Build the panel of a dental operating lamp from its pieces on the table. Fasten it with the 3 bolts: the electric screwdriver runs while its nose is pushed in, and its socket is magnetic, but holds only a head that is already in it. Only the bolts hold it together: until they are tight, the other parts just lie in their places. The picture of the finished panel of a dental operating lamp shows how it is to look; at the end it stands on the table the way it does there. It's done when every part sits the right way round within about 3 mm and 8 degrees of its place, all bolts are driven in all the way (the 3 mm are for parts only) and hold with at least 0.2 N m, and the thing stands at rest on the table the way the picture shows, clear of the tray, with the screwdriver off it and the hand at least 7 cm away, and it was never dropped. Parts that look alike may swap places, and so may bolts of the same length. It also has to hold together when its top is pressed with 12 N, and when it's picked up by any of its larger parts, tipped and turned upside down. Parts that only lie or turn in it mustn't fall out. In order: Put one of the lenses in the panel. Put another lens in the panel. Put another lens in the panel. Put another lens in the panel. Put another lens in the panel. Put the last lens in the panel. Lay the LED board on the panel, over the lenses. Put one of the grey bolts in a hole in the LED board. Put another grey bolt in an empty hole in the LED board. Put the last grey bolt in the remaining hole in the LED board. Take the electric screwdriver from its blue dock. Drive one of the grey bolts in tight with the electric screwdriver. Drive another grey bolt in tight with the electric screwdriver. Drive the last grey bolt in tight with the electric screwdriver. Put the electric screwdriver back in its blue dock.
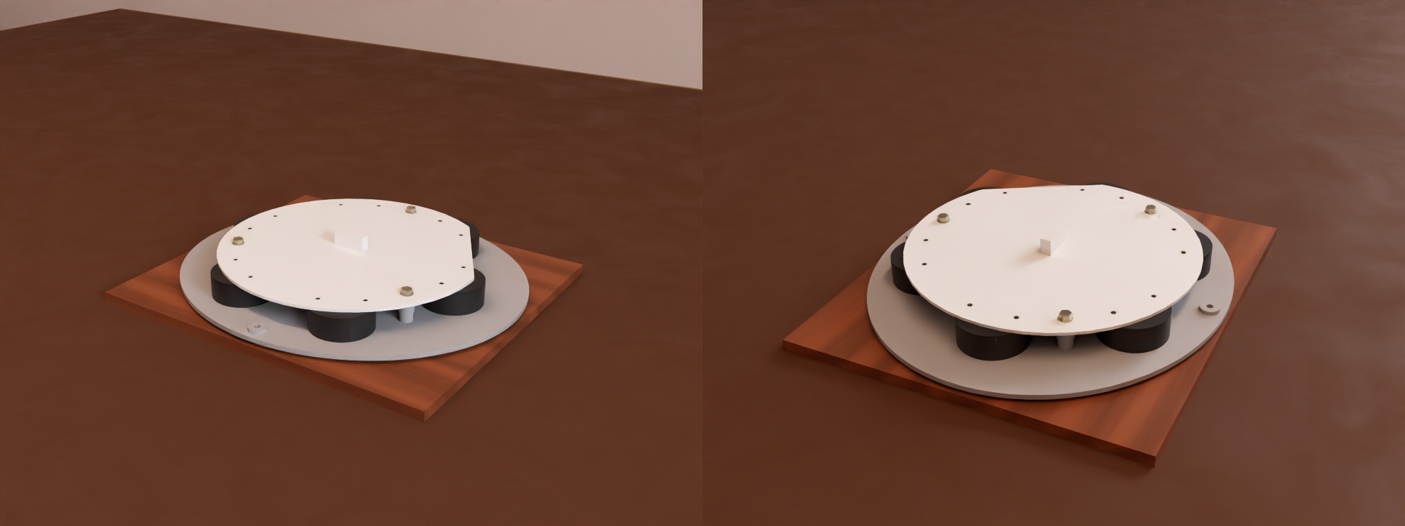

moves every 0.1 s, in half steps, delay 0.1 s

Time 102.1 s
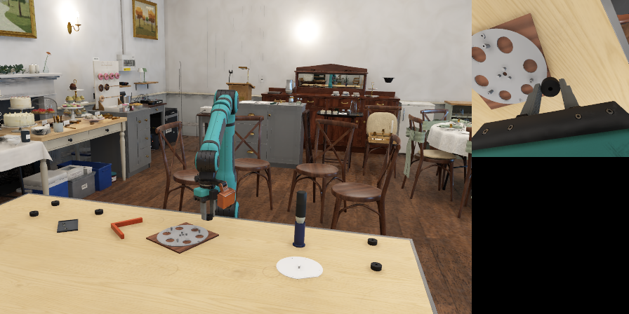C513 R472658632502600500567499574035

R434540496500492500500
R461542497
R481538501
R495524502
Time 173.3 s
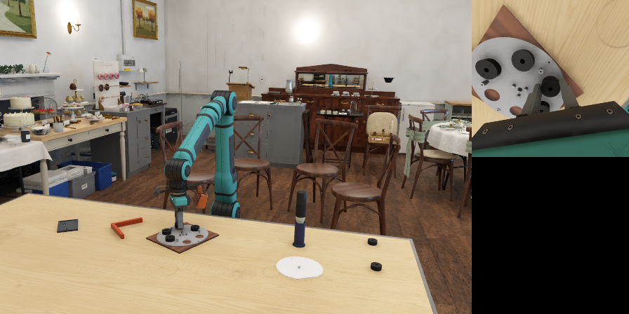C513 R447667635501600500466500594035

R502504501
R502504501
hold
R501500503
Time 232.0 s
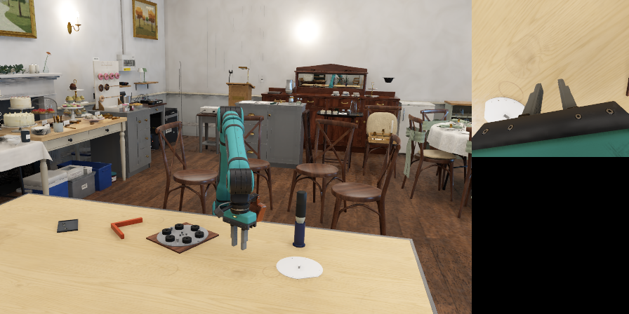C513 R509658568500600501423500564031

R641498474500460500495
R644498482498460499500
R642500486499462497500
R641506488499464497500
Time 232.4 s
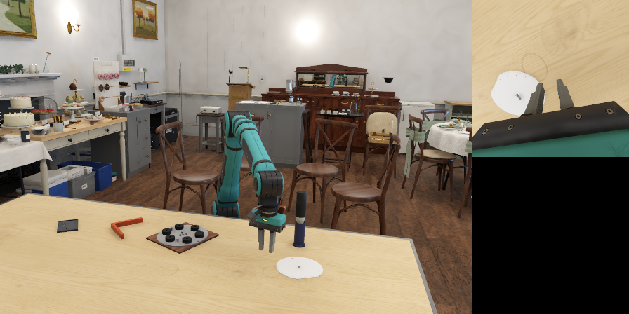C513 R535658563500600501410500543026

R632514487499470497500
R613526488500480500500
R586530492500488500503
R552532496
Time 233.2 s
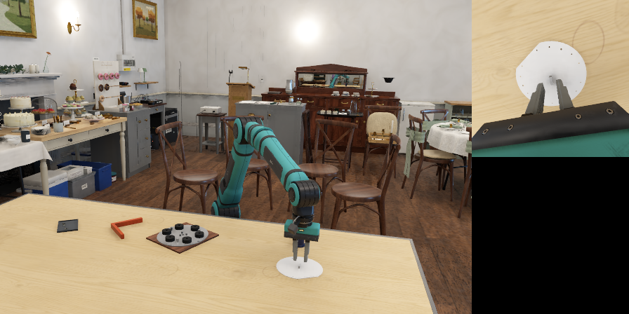C513 R558665561501600501404500529024

hold
R499498502
hold
hold
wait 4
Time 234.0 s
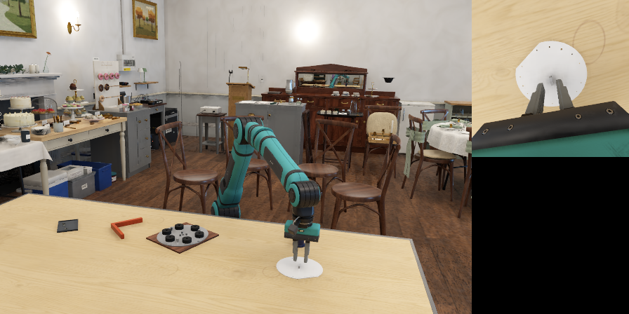C513 R558665561500600501404500529024

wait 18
R499500502500500500496
R496506503
R496514503498498499494
R496520503
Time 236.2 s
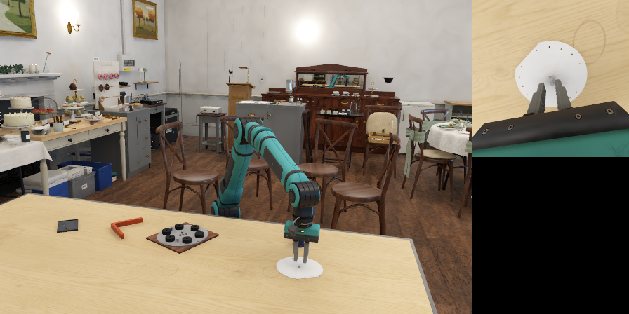C513 R557667561500600501404500529014

R496522503
R499522502
R499516502
hold
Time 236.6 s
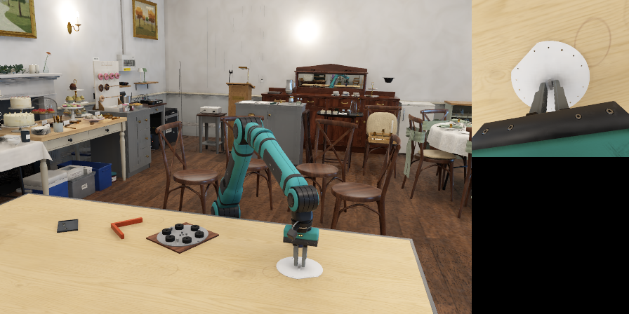C513 R557670561501600500404501528014

hold
hold
R497496501499500502496
hold
hold
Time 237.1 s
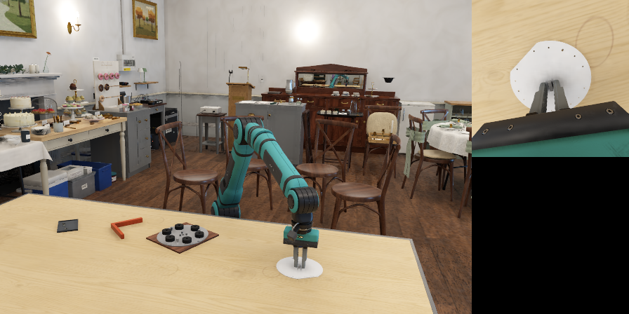C513 R557671561500600500404500528010

R499498502500500500500
R499498502500500500490
hold
hold
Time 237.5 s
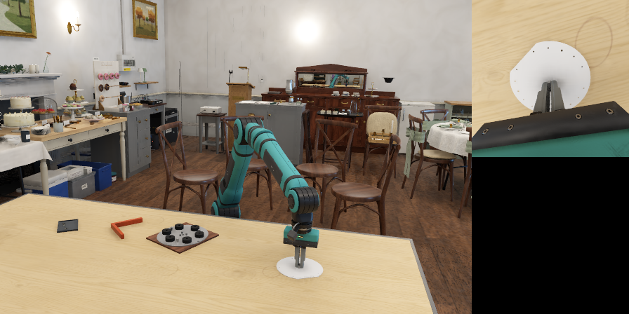C513 R557671561500600500404500528005

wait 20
R499494502
R499486502
R496470503
R494448503
R484434505501504498500
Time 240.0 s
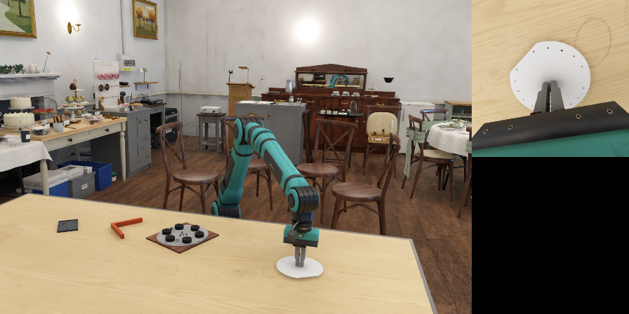C513 R557669561500600500404500528005

R462432511501514498500
R440440515500524500500
R424454518500536500500
R423470520500542500500
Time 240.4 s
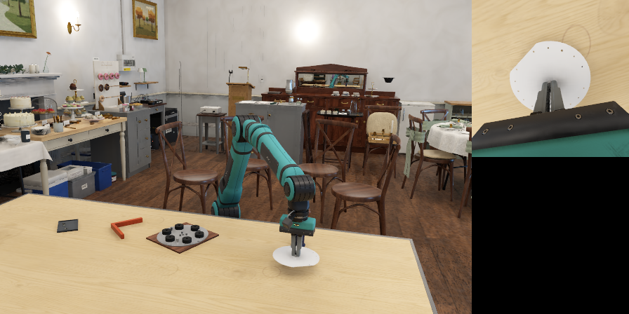C513 R551658562500600500407500536005

R428484516500548500500
R437488516500550500500
R442490514500550500500
R447492514500550500500
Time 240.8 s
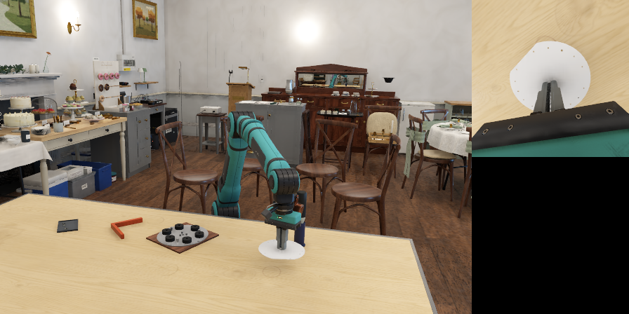C513 R540656565501600500420500560005

R449494514500550500500
R449494514500550500500
R448498513500550500500
R448498513500550500500
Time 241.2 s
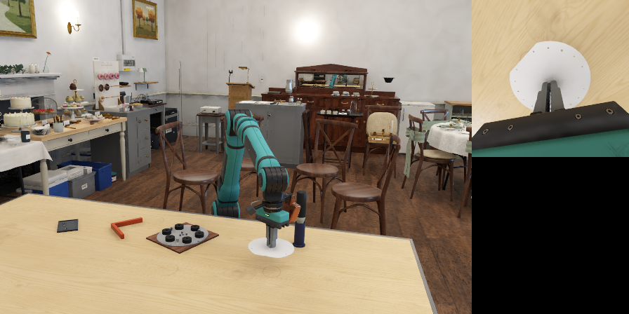C513 R531655567501600500440500580005

R449498514500550500500
R449496514500550500500
R450496516500550500500
R450496516500550500500
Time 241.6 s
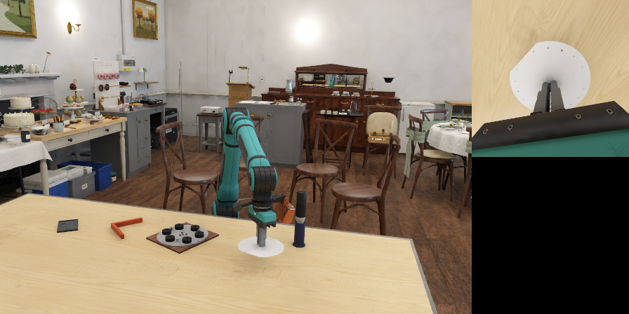C513 R523655569501600500465500594005

R450496516500550500500
R449496518500550500500
R451498519499550502500
R450498521499550502500
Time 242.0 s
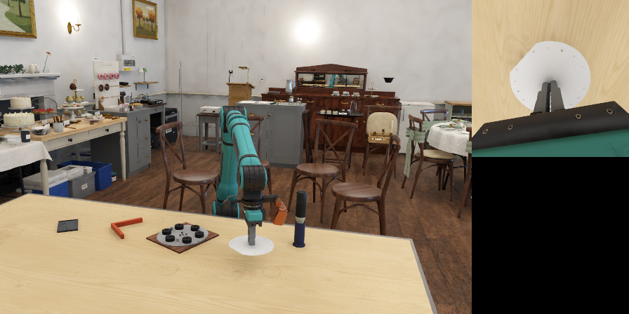C513 R515655571501600501492499600005

R450496521499550502500
R452498522500550500500
R451498523500550500500
R453496524500550500500
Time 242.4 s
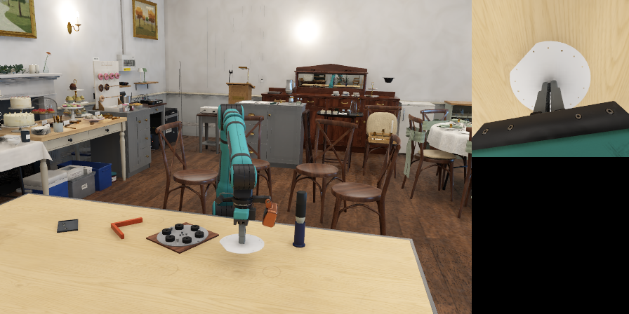C513 R508655574500600500517500598005

R454496525500550500500
R454496525500550500500
R453498527500550500500
R455498528500550500500
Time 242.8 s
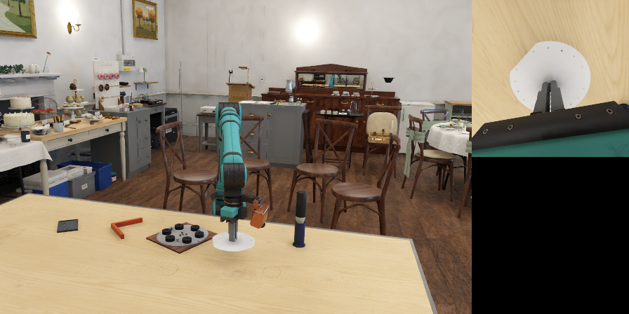C513 R500655577501600500544499590005

R457498529499550502500
R457496529499550502500
R456498531499550502500
R458498532500550500500
